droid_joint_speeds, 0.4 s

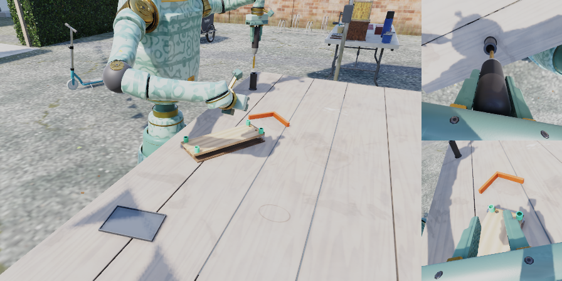R joints 45 59 -50 93 148 -73 118, 467 -214 170, 3 88 -47, 100 -4 1, 34. L joints 126 101 -106 130 140 -129 42, 301 438 277, -1 0 -100, -57 -82 0, 36. Torso joints 323. Base. Camera 808 -1164 577, -38 79 -48, 90 43 0

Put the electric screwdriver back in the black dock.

[0.00, 0.00, 0.00, 0.00, 0.00, 0.00, 0.00, 0.69, -0.02, 0.01, -0.10, -0.02, -0.18, 0.16, -0.14, 0.77, 0.000, 0.000, 0.000, 0.000]
